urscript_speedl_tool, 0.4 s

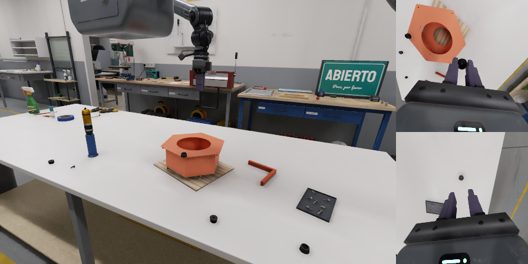R 529 262 354, 0 100 -1, -30 -1 -95, 30. L 13 118 940, 0 100 0, 30 0 96, 21. Base. Camera 1221, 1 33 94, 100 -2 0

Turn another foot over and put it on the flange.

speedl(in_tool([-0.002, -0.001, 0.136, 0.00, 0.00, 0.00]), a=5) # right
rq_move(174) # right
speedl(in_tool([0.000, -0.001, 0.137, 0.00, 0.00, 0.00]), a=5) # left
rq_move(224) # left
set_base([0.000, 0.000, 0.000])
